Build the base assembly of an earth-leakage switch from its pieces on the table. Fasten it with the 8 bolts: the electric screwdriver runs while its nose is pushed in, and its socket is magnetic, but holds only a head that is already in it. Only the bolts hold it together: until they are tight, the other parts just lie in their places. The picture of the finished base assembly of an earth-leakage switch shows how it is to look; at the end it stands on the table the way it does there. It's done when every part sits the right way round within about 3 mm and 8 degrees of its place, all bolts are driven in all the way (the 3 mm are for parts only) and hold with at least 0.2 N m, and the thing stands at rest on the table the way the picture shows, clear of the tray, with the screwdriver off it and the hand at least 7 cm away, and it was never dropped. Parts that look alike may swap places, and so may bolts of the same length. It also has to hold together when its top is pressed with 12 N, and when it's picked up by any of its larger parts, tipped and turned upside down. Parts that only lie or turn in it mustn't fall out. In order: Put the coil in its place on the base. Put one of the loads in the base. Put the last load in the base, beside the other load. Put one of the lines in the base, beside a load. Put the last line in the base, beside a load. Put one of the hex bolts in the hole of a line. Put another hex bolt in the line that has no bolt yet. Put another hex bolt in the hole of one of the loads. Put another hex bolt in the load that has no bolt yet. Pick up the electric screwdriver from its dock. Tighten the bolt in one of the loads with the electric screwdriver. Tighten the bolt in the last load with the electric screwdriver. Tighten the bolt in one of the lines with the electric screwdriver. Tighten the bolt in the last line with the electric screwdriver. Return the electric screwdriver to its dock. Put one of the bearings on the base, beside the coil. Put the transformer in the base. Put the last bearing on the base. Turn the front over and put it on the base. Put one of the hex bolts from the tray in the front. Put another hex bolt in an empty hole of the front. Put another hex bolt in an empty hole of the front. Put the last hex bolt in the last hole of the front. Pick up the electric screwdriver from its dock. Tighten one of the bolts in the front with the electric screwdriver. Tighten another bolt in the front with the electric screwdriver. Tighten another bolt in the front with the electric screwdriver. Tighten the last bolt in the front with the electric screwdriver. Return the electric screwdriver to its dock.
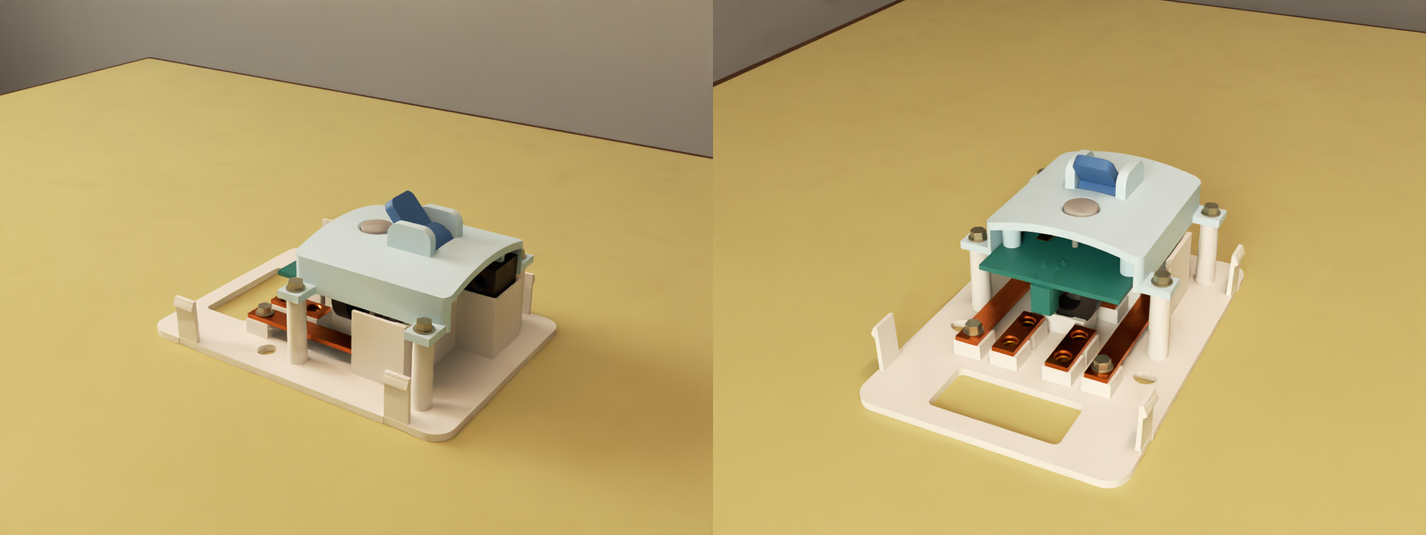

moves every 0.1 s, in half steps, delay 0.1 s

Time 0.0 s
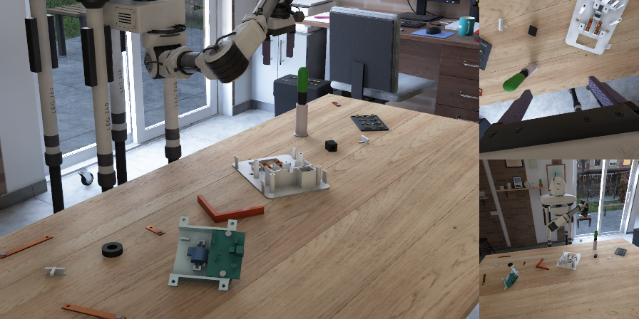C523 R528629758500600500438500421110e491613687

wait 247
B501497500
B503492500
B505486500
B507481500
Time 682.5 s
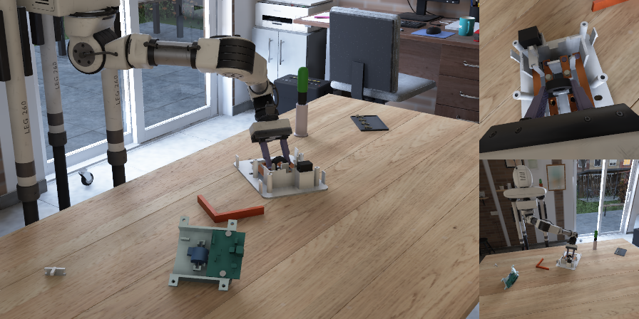C523 R527691699522577440406501467045e496603656

hold
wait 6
R501504498500502500515
R501504498500502500509
R501504498502500501500
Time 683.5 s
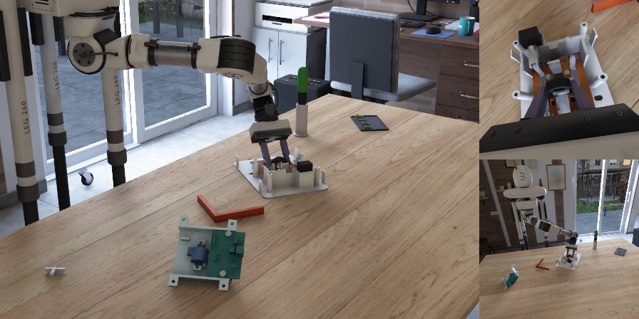C523 R527691699521576438405500468045e496603658

hold
hold
hold
hold
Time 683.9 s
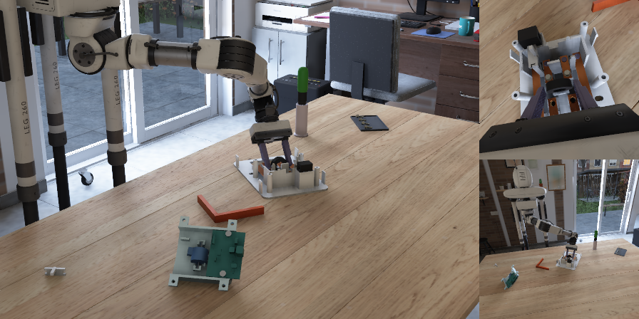C523 R527692698521576439405500467054e496603657

R498494499
R500486500
R500478500
R500476500
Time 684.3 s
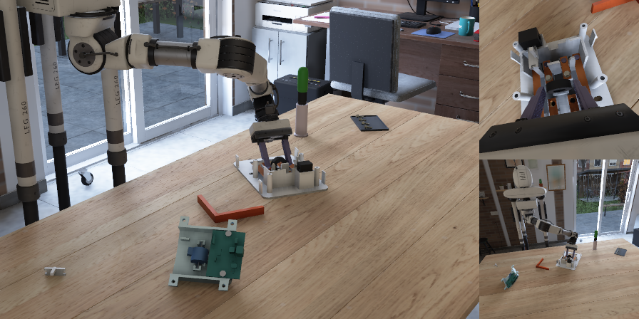C523 R527690698521576439405500467054e496602656

R500480500
R500486500
hold
hold
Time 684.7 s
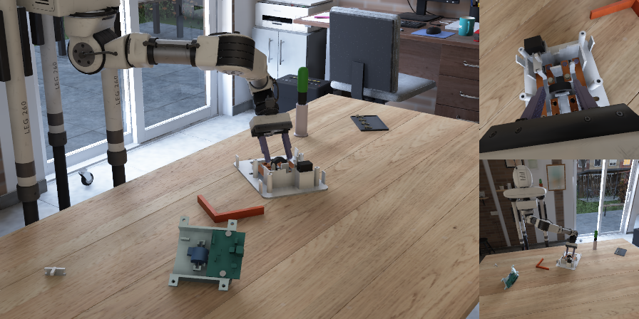C523 R527686698521576439406500467054e496600655

hold
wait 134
R500498500
R500490500e501486503
R498478499500500500468
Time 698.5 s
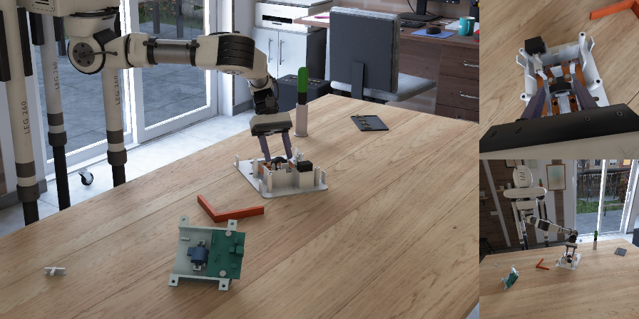C523 R527685698521576439405500467054e496600655

R493466492503500499500
R487460479504500500500
R476466461509502501500e477468440
R463482444514504499500
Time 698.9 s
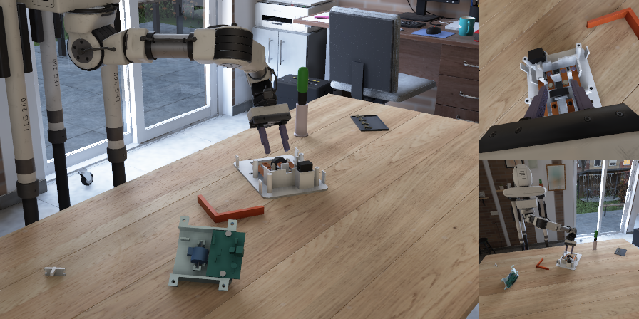C523 R524678694521579442405502468031e493593648

R454492427519504499500e451478396
R447498419522504501500
R443504414522504501500e423482382
R444502413522504501500
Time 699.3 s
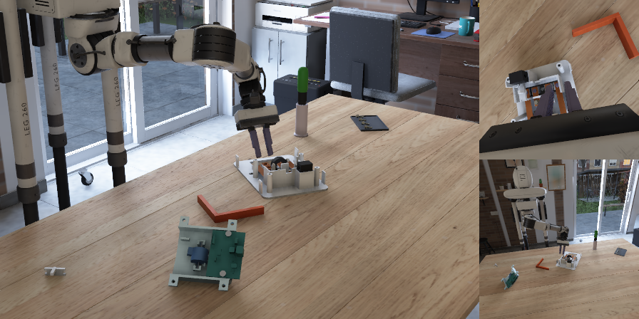C523 R514677679520586453405506470022e485590630

R446502414522504501500e396484387
R445502415523504500500
R443504414524504502500e370486405
R443504414524504502500
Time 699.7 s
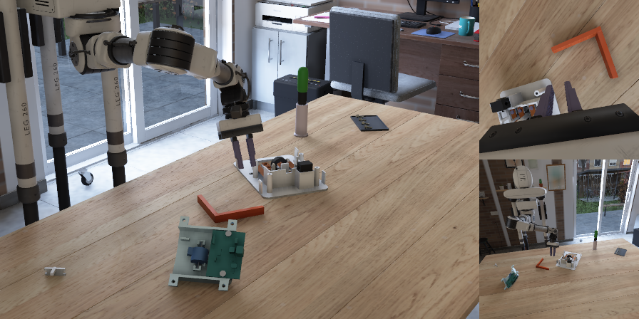C523 R501677659519594470404511475022e455586601

R442504416522506501500e348488431
R440502420522506501500
R438500419524504502500e340486466
R439500417524504502500
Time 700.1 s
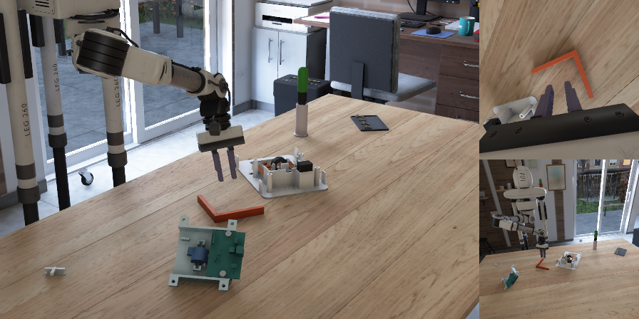C523 R488678641517598486403514481022e421584589

R436502419523504504500
R435502421523506504500e356490510
R434500423522506501500
R433500424522504501500
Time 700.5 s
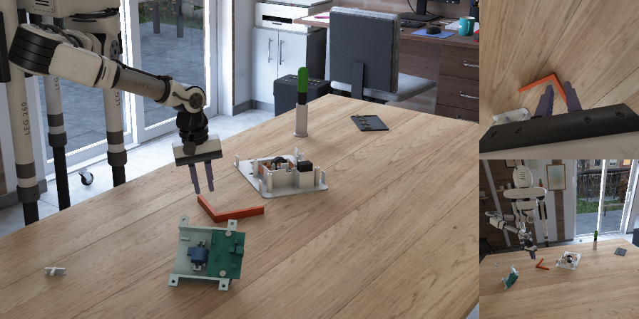C523 R474678623515599503402515487022e389582590

R432500426523504504500e395504530
R430500425523504504500
R427500426523504504500
R424500427522504506500
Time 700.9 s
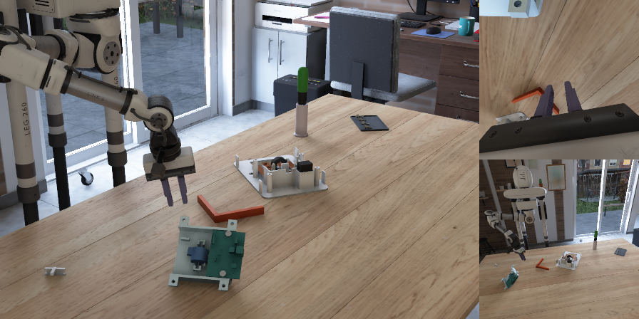C523 R459678607513597520401515493022e368585597

R426500428522504506500e449520524
R425500429523504504500
R423500433523504504500
R420498434522502506500e480518511
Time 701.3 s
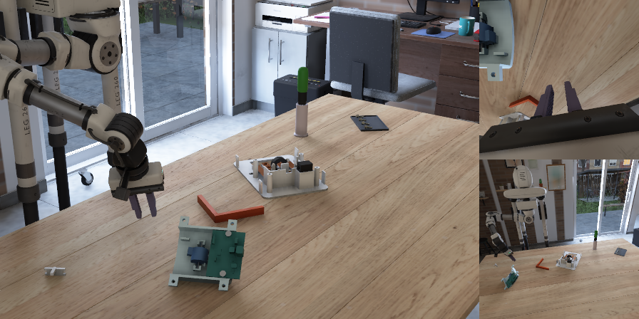C523 R444677594512593534401513498022e359589601

R421496432524502507500
R421498432524504507500
R421500432521504507500e506518494
R420500434521504507500
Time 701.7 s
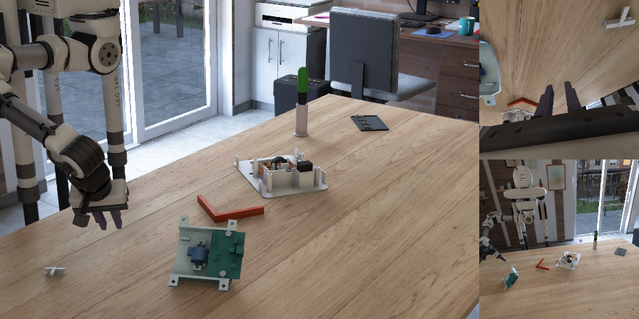C523 R427677579509586549400509503022e356594603

R421498432521504507500
R423498433522502506500e532522477
R429500439521502507500
R437504445517502507500
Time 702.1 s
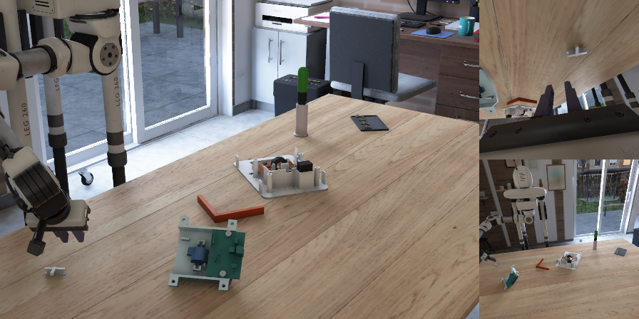C523 R409676563507576564400504507022e362600599

R450516458513500505500
R465528468510500506500
R479538481
R490542490502500504500
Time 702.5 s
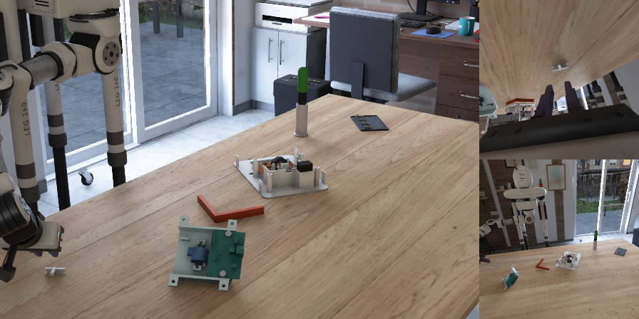C523 R400681556506571570400501508022e369608595

R495536497
R498526499e511510497
R500514500
hold
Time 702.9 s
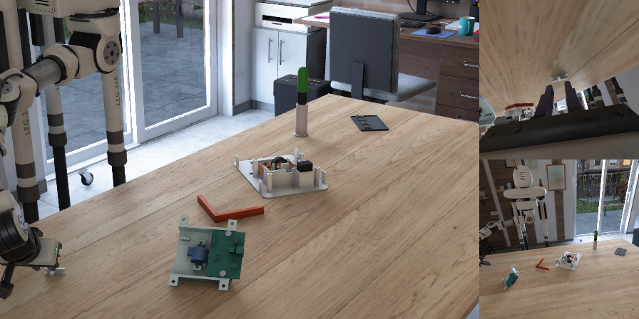C523 R400687555505571571400500508022e371611594

hold
hold
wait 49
R501504505
R502510513501498498500
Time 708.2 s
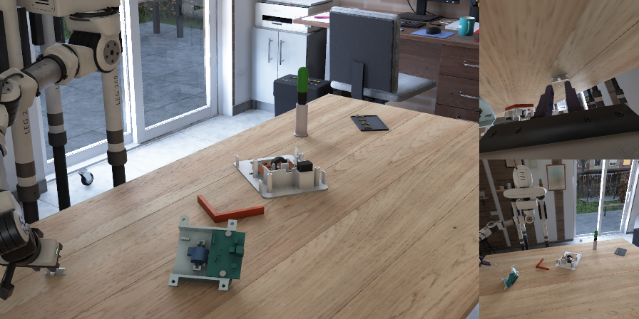C523 R400687555505571570400499508022e371611594

R501518519501496498500
R501524526
R500526528500498500500
R500524523
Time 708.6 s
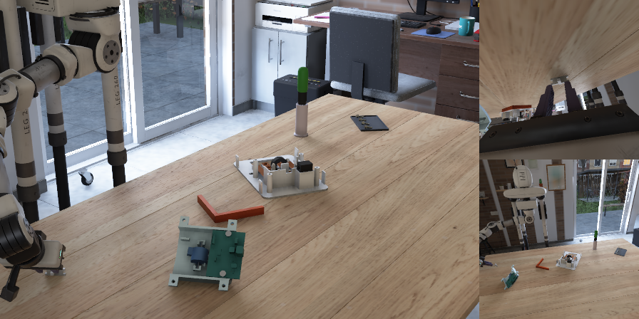C523 R400691560504570571400500506022e368613596

R501518519
R501512514
R502508508
R501508505
